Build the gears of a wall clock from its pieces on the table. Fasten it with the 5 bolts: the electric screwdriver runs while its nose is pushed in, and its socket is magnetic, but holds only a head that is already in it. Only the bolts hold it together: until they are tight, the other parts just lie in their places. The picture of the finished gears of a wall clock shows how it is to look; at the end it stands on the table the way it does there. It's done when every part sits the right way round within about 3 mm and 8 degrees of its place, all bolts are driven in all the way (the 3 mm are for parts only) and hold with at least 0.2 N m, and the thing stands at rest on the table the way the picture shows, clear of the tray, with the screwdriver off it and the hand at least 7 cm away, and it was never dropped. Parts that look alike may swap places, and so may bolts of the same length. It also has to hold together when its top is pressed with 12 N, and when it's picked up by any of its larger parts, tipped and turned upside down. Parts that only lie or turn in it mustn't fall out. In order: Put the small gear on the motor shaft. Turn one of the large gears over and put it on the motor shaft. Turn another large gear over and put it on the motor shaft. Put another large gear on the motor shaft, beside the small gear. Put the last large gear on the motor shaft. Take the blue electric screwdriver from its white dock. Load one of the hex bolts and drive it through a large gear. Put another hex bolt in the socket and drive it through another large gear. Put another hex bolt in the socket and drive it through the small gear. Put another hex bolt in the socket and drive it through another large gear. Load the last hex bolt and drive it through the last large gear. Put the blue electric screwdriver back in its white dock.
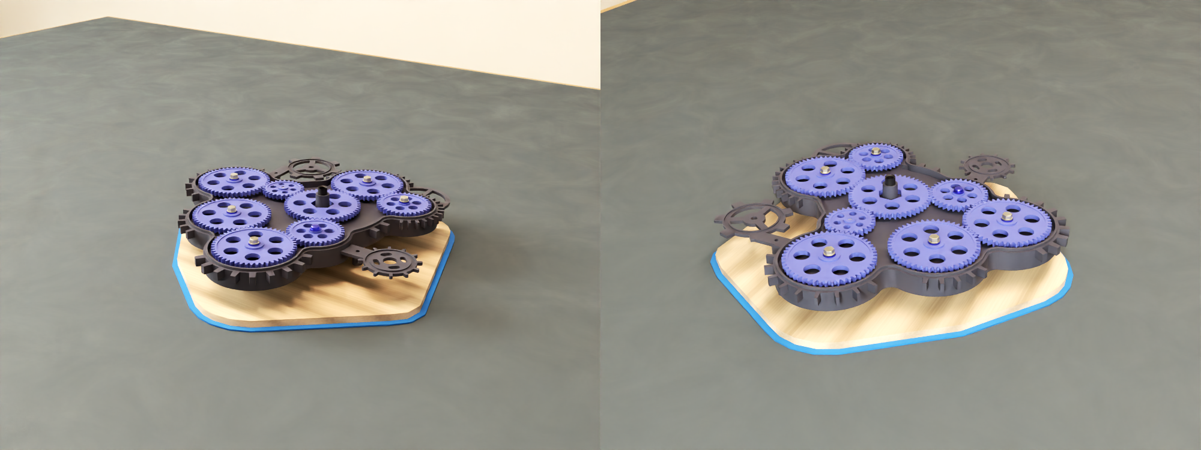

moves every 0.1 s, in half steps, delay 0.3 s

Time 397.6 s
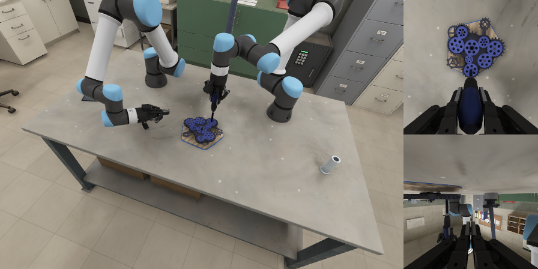C549 R460677444588518544455500589002 L521652442500600500422500562030

L494478501500498500500
L485462500500496500500
L469458498500494500500
L451462497500490500500
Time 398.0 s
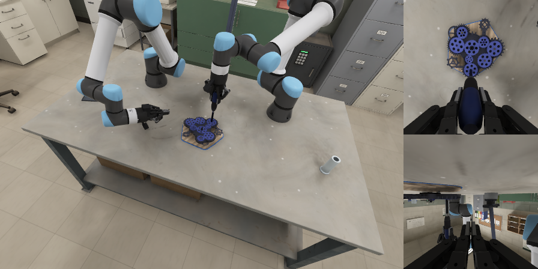C549 R460677444588518544455500589002 L521651442500600500422500562030

L429468498500484500500
L416474497501480502500
L407480497503480501500
L403482496501480502500
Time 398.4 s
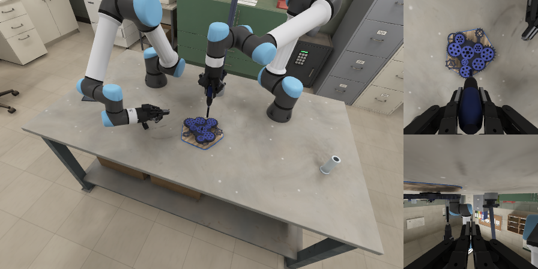C549 R460677444588518544455500589002 L513643442500600499418501557030

L403482496501478502500
L403480498501478502500
L408480499499480503500
L411480501499480503500
